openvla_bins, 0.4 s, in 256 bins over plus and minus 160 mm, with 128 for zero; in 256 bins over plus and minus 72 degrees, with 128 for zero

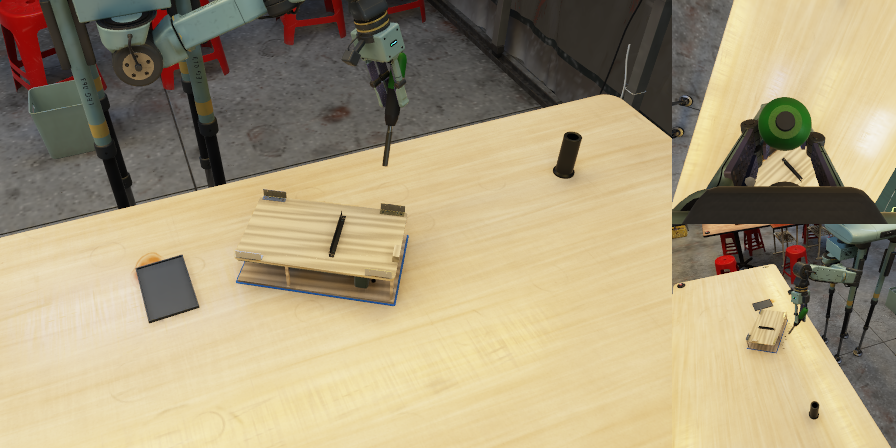R 116 -255 1297, 31 73 60, 64 30 -70, 30. Base. Camera 1713, -3 -73 -68

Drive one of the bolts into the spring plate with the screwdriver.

108 153 177 102 92 127 3 128 128 128
